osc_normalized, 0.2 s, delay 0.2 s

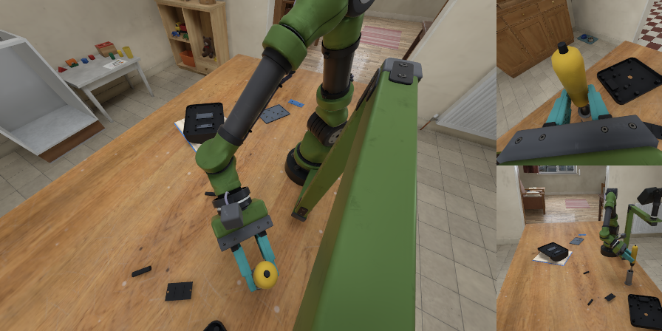R 5 410 188, -70 49 -52, 58 82 0, 34. Camera 16 436 537, 29 -51 -81, -87 -49 0

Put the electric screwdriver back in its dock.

[-0.001, 0.001, -0.084, 0.000, 0.000, 0.000, 0.98]
